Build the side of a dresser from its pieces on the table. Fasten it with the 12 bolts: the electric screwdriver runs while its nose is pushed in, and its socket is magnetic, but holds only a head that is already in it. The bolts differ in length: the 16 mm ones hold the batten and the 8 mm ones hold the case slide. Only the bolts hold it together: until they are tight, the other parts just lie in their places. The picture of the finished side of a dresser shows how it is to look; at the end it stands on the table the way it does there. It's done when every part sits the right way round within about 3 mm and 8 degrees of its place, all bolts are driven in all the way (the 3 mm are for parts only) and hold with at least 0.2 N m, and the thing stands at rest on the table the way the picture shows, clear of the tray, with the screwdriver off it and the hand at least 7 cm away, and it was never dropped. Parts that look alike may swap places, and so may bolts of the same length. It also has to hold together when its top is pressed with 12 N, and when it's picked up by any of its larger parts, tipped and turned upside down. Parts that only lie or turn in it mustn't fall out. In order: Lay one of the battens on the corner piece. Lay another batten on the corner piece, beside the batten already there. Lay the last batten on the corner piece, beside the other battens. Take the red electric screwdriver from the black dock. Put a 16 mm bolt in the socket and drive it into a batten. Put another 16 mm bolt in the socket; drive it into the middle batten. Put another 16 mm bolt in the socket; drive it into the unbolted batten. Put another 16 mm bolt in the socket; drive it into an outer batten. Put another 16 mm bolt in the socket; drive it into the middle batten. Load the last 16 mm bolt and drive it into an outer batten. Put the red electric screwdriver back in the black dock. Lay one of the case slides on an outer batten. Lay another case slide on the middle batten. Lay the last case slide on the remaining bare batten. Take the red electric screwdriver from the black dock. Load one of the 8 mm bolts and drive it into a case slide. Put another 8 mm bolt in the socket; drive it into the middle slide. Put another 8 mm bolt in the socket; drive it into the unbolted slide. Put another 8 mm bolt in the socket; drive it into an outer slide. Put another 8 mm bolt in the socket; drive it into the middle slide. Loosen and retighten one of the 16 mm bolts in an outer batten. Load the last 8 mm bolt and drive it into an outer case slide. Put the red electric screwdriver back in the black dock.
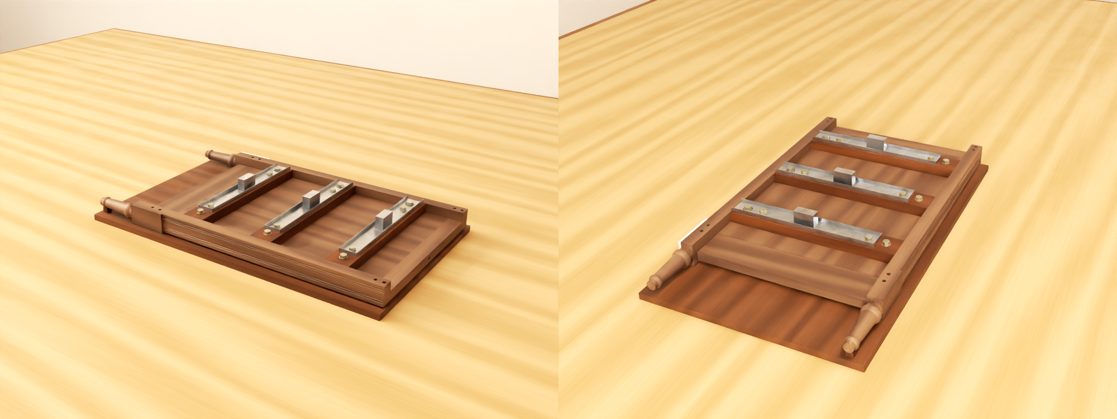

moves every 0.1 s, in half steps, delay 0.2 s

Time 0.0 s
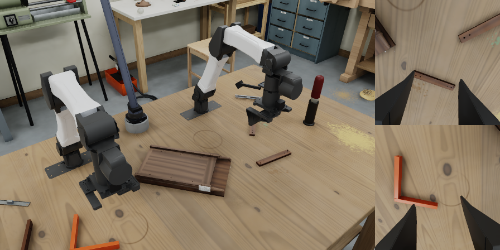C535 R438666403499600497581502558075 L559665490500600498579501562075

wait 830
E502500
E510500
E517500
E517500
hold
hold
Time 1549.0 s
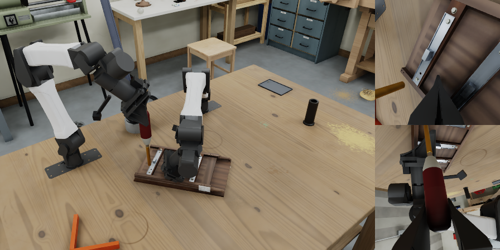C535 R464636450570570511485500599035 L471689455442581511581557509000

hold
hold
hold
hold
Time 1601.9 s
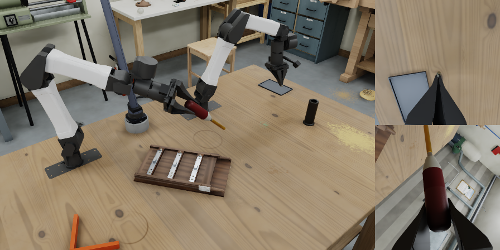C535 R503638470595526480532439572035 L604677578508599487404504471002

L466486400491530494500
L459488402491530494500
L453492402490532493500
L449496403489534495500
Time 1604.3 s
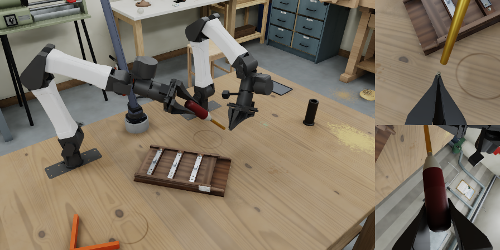C535 R503637470595526480532439572035 L533673489478585452435524572002

L500500500500500500500
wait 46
L499500499
L496498499
L493498499
L491498497
L491496497
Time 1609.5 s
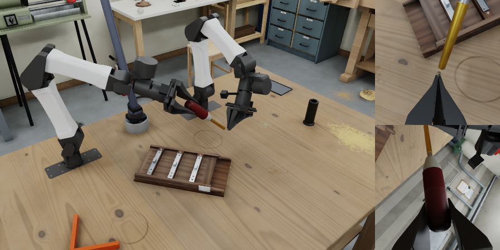C535 R503637471595526480532439572035 L532673488478585452435524572002

L494496497
L496496496
L497496497
L499494499
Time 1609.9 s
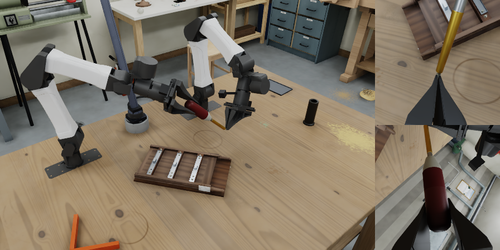C535 R503637471595526480532439572035 L531672488478585452435524572002

hold
L500496500
L499498499
L497498497
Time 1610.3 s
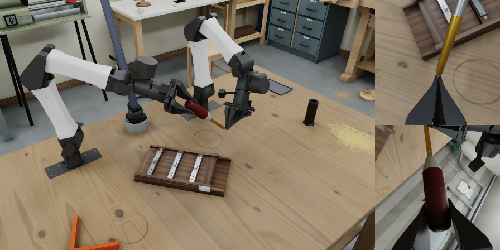C535 R503637471595525480532438572035 L530671488478585452435524572002

L499496499
L501494501497498500500
L500496500491492497500
L499498499489488495500
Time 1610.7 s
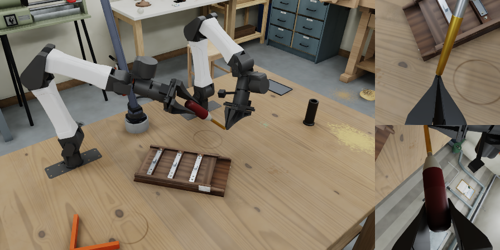C535 R503637470595525480532438572035 L530671487479585452435524572002

L499498499497496500500
L497498500509510506500
L497498500516520510500
L497498500516520510500
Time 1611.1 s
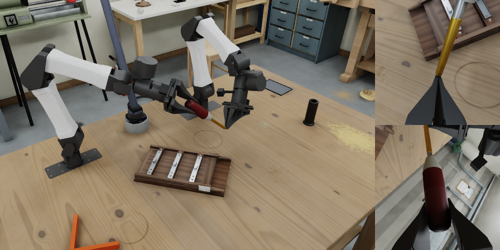C535 R503637471595525480532438572035 L530671487482584448432528568002

L496498499503506503500
L499498499491492497500
L499498499490490496500
hold
